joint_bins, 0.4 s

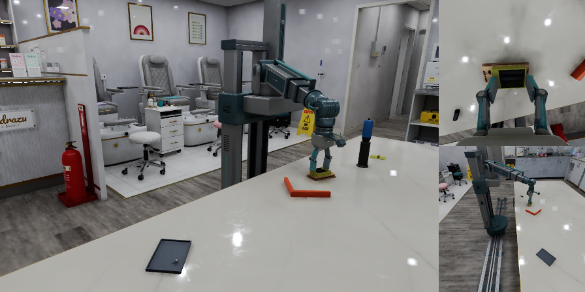R joints 31 77 55 56 -1 -78 -11, 524 -288 47, -2 0 -100, -34 -94 1, 54. Torso joints 671. Base. Camera 1029 -1317 425, -70 67 -27, 69 72 0

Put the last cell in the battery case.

128 131 127 127 128 125 128 144 128 128 128 128
